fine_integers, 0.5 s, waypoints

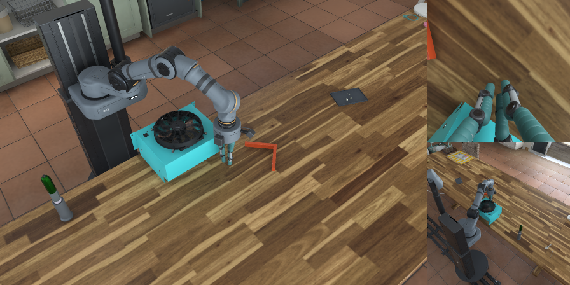R 632 251 51, 0 0 -100, 99 -10 0, 15. Base. Camera 1436 -358 1205, -57 39 -72, 60 80 -4
63181,25102,5066,23308,21013,-17,1514,0,0,0

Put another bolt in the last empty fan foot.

63181,25125,5050,23303,21006,-30,1517,-112,13484,-4
